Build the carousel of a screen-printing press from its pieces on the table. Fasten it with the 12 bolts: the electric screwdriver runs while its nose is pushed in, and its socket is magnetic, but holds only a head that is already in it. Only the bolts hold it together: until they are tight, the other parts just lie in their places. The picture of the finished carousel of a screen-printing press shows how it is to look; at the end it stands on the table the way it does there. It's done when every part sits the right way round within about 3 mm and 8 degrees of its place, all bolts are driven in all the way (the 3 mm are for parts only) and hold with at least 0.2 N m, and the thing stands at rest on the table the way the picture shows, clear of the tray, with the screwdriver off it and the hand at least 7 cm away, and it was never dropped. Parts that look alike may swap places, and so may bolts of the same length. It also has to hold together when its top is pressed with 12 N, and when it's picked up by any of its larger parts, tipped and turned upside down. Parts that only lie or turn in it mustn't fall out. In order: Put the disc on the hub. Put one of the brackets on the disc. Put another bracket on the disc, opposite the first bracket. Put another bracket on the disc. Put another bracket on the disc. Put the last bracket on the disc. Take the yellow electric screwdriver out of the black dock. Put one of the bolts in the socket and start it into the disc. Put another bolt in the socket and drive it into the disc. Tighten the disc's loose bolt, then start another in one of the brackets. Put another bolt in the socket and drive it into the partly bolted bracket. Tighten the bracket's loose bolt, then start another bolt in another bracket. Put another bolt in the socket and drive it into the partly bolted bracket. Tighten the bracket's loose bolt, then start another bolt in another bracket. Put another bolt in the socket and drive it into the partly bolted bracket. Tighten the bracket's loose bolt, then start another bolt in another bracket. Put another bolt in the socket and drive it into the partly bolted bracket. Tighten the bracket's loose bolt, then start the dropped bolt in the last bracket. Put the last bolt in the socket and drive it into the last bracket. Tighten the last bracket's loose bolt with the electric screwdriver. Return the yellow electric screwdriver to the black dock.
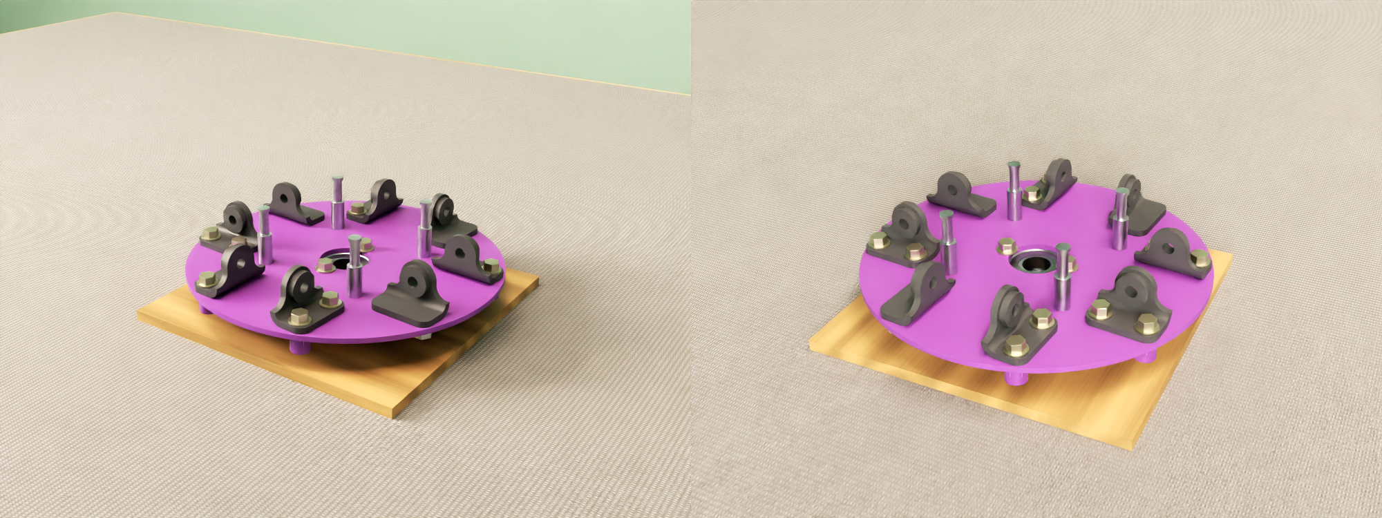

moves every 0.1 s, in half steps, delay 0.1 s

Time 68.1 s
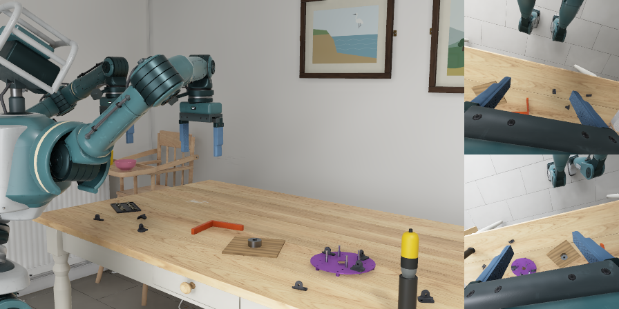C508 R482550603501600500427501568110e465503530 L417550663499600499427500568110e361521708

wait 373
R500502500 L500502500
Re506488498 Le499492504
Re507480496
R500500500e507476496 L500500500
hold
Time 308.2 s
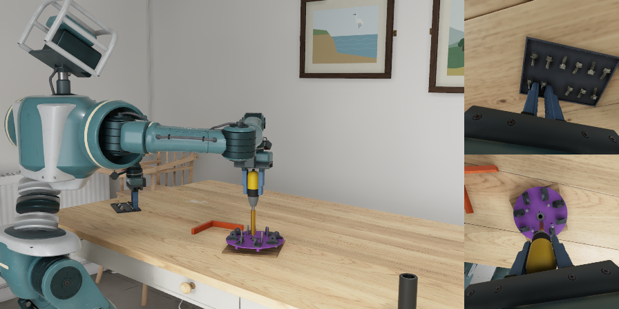C508 R519591669499600500595501467036e507542595 L404634795499600500464500593009e342564757

hold
hold
hold
hold
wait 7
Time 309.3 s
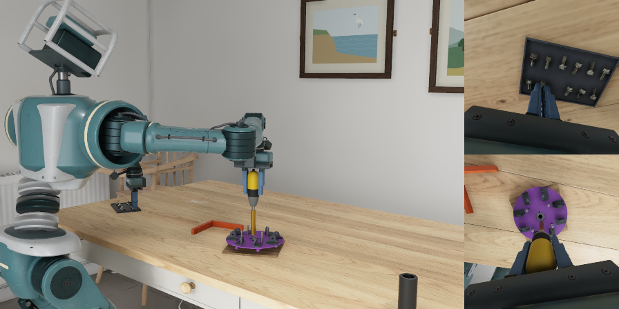C508 R519591669499600500595501467036e507542595 L404634795499600500464500593004e342564757

R500500500
R500502500
R500504500
R500506500
R500506500
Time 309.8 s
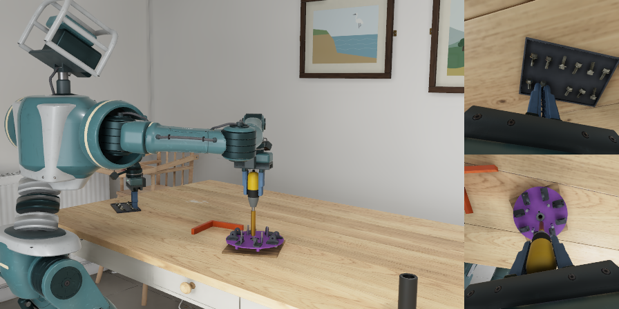C508 R519592669499600500594501467036e507542595 L404634795499600500464500593004e342564757

R500506500
R500504500
R500502500
hold
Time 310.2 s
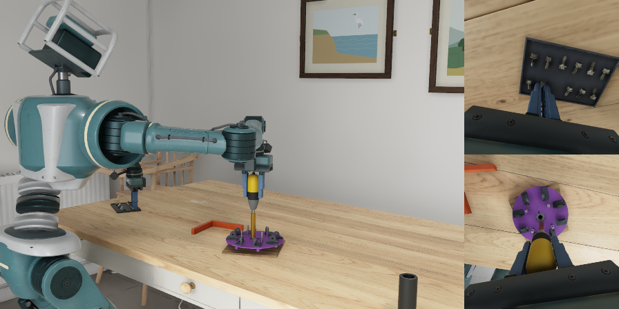C508 R519594669499600500595501467036e507542595 L404634795499600499464500593004e342564757

hold
hold
Re500508500
hold
R500500500
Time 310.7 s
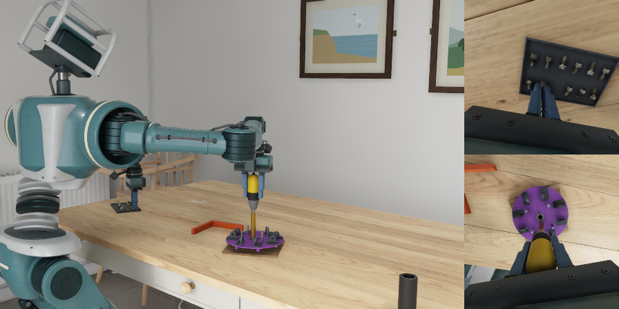C508 R519594669499600500594501467036e507544595 L404634795499600500464500593004e341564758

R500504500
R500512500 L500502500
R500512500
R500514500
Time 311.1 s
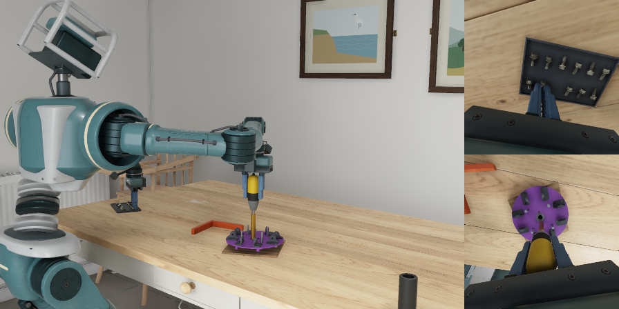C508 R519595669499600500594501467036e507544595 L404634795499600500464500593004e341564758

hold
hold
hold
hold
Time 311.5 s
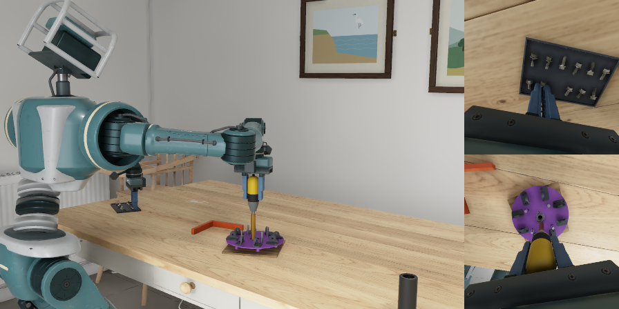C508 R519595669499600500595501467036e507544595 L404634795499600500464500593004e341564758

hold
hold
hold
hold
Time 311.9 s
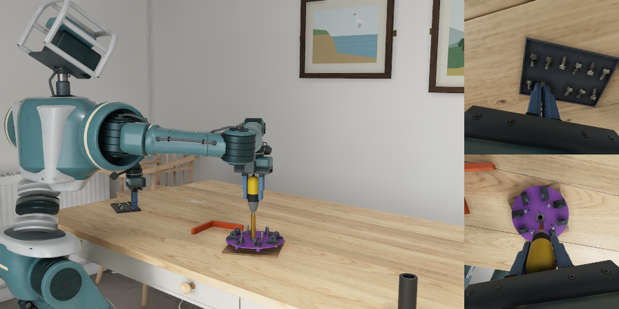C508 R519595669499600500595501467036e507544595 L404634795499600500464500593004e341564758

hold
hold
hold
R500510500
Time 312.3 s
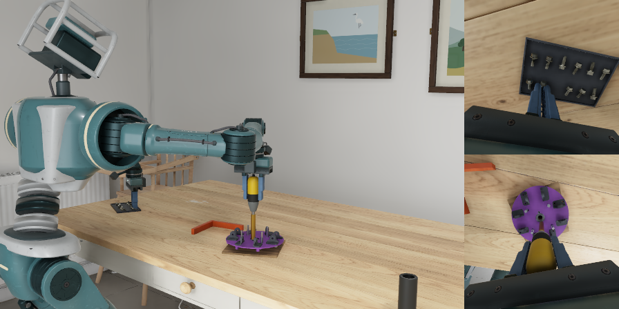C508 R519595669499600500595501467036e507544595 L404634795499600500464500593004e341564758

hold
hold
hold
hold
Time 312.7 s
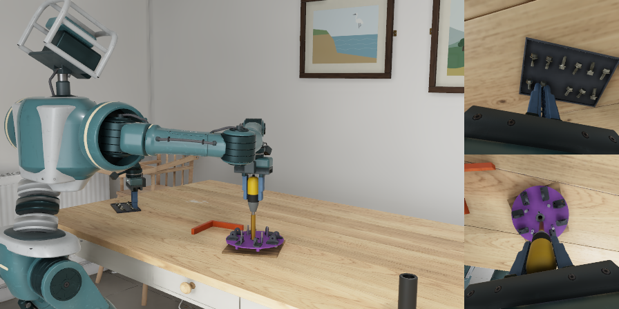C508 R519596669499600500595501467036e507544595 L404634795499600500464500593004e341564758

hold
hold
hold
hold
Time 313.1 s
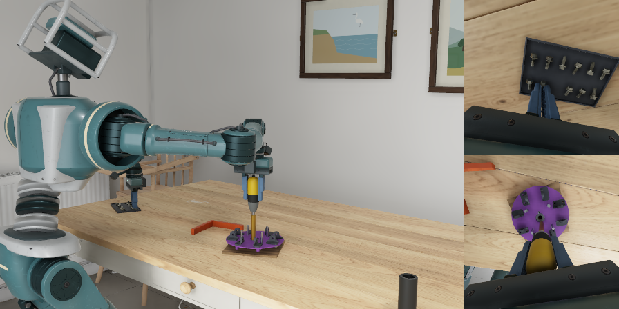C508 R519596669499600500595501467036e507544595 L404634795499600500464500593004e341564758

R500508500
hold
hold
hold
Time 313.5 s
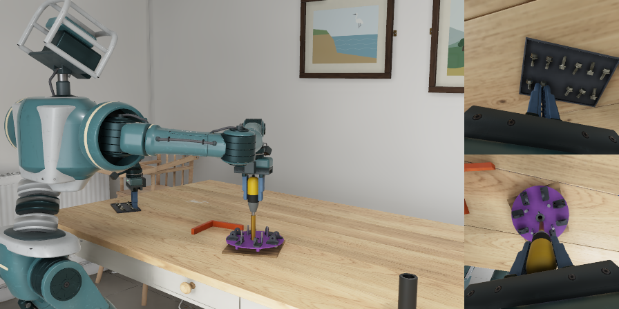C508 R519596669499600500595501467036e507544595 L404634795499600500464500593004e341564758

hold
hold
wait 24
R500502500 L502494499
R498492501 L501482498e499486502
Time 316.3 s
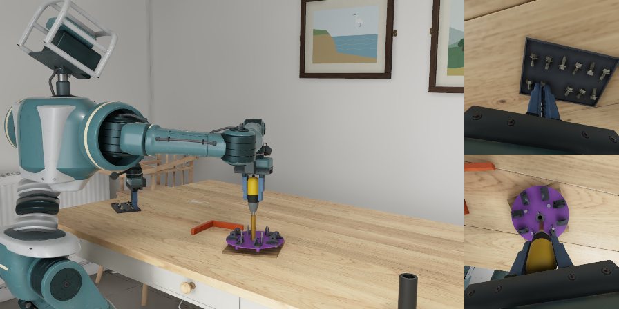C508 R519596669499600500594501467036e507544595 L404634795499600499464500593004e341564758

R498478501 L505470495498496501500
R501462502 L510464485494492500500
R496448507 L522474467484480496500
R485438515 L538488443471464492500
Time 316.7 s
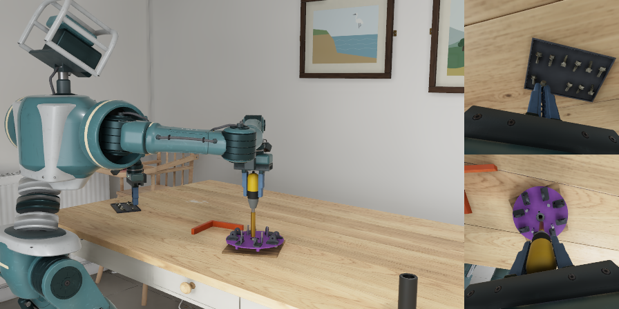C508 R518589669499600500595501467036e507541595 L407627791501600494457505590004e342562758

R465442529 L551500425460452491500
R438464547 L559502416454448492500
R421484560 L563498415451446495500
R419490565 L563496413448446498500e523524491
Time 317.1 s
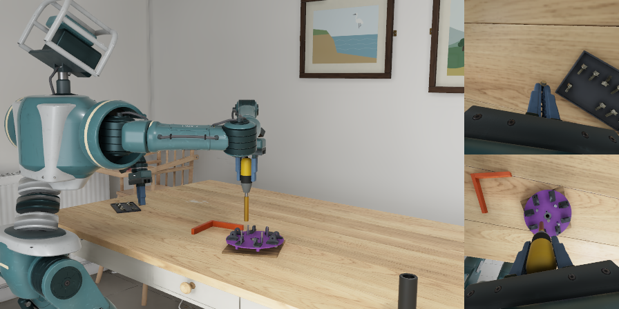C508 R507581679499600500594501467036e508539604 L419627775513593465429533562004e347567756

R419488567 L563494413447448503500
R420488569 L565492415444450508500
R420488571 L567490414443454510500
R419488573 L569490407440456515500
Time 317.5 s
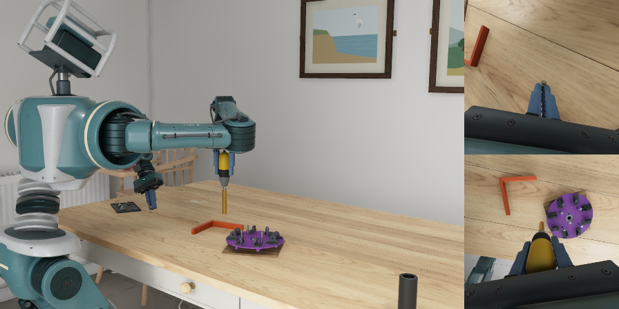C508 R492579691499600500594501467036e506539621 L432625759526577441413545521004e353573753

R420488571 L566490410438460518500
R419488567 L564488411437464520500
R417490565 L563486413438468522500e537534471
R417494565 L557484417438474524500
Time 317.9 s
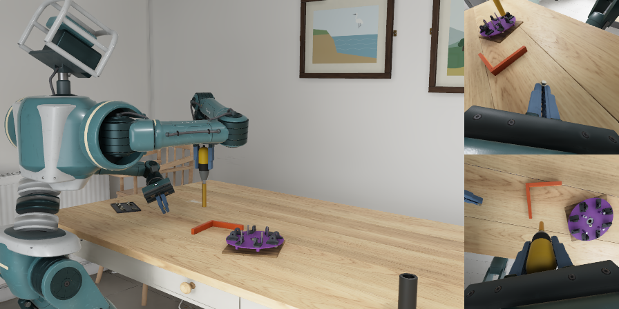C508 R475577706499600500594501467036e500537640 L446623740536549421408531477004e361581747

R417494567 L551486423443478525500
R421490564 L544486435452484520500
R438492551 L532484458466488514500
R465506529 L516478483
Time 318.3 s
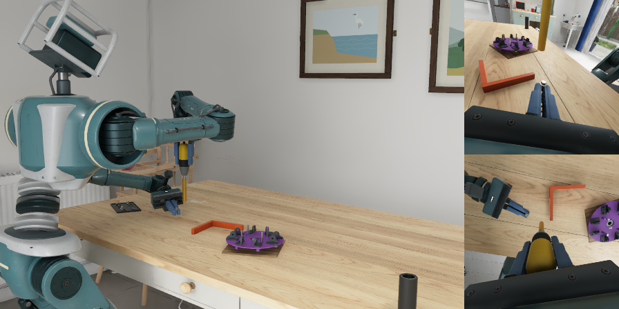C508 R456575721499600500595501467036e490535655 L457619725543521412410501456004e367587741

R489514512 L505480496496498501500
R499510502500500500500
hold
hold
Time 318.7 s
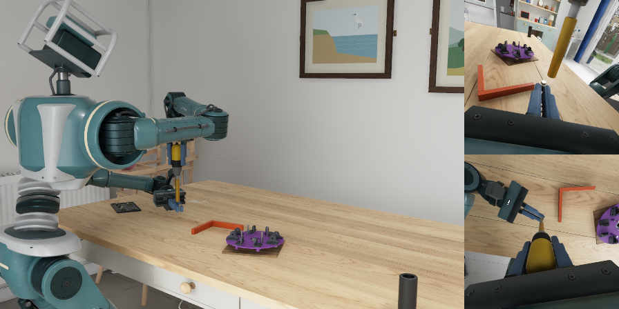C508 R455578723499600500595501467036e489536657 L458617724544520412411500455004e366587741

hold
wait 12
L498496499
L495494495
L494494493
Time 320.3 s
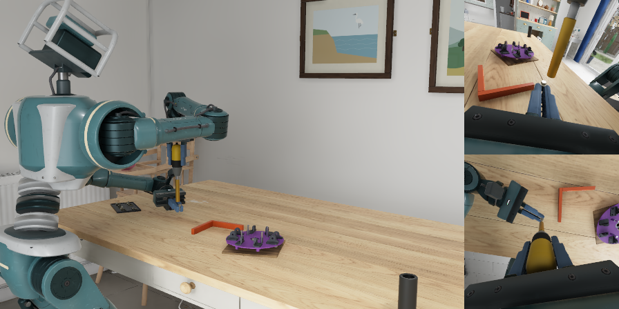C508 R455578723499600500595501467036e489536657 L457616724544520412411500455004e365587742

L496494493
L496492495
L497494497
L497496497
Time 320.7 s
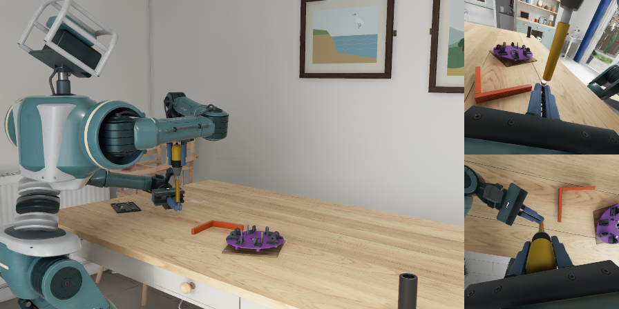C508 R455578723499600500595501467036e489536657 L456615723544520412411500455004e364587742

L499496496
L499496496
hold
hold
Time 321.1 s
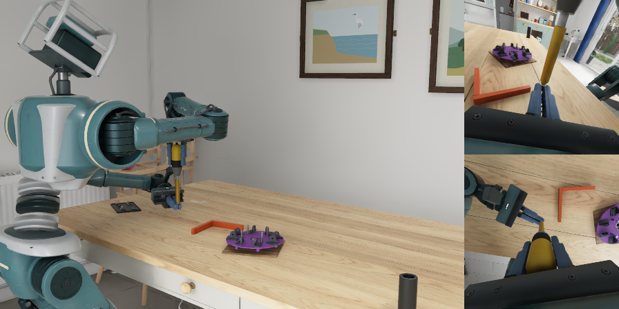C508 R455578723499600500595501467036e489536657 L456614722544520412411500455004e363588742

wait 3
L500498500
L500492500
L500486500
R500498500 L500484500
